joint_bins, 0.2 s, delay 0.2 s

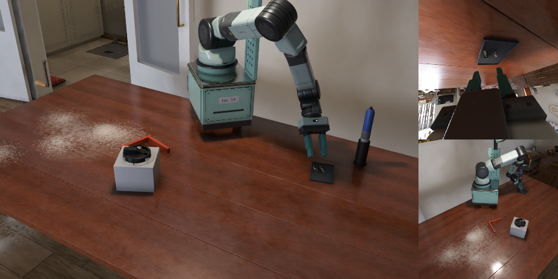R joints -102 66 37 120 -127 67 -28, -243 397 68, 8 67 -73, -99 12 0, 38. Camera 419 1519 820, -21 -85 -49, -97 24 1

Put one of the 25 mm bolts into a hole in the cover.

128 131 126 125 126 127 128 37
